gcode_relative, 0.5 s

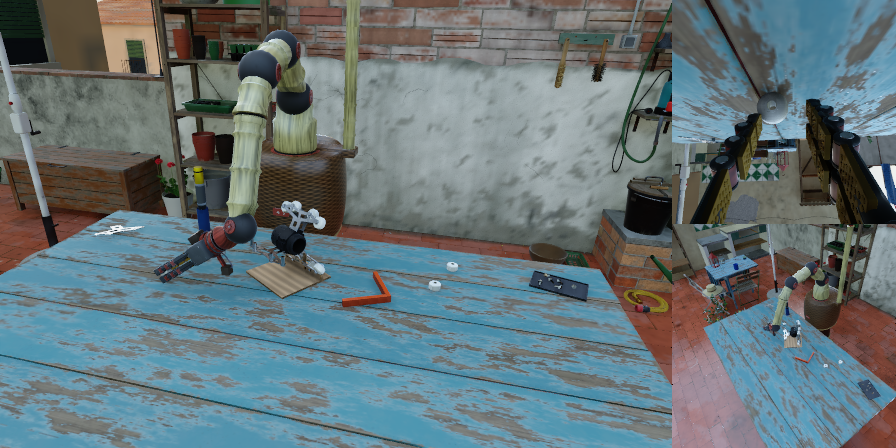R 623 -172 44, -2 -82 -57, 100 -3 0, 46. Base. Camera 1550 519 664, -89 -21 -41, -24 97 2

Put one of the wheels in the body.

G91 G1 X-3.5 Y-1.5 Z-3.3 A-0.3 B-0.2 C0.0 S45.7
